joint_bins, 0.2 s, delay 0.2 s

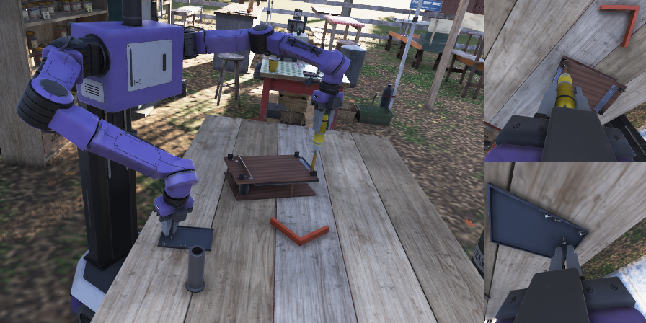R joints 84 51 64 95 -60 -79 83, 436 -242 27, -24 9 -97, -33 -94 0, 10. L joints 104 29 68 54 -39 -102 24, 653 268 262, 0 0 -100, -48 -87 0, 34. Torso joints 779. Base. Camera 1014 -883 685, -44 78 -45, 84 53 10

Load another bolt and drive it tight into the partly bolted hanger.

126 124 128 118 130 129 121 23 128 128 128 129 128 128 128 1 128 128 128 128
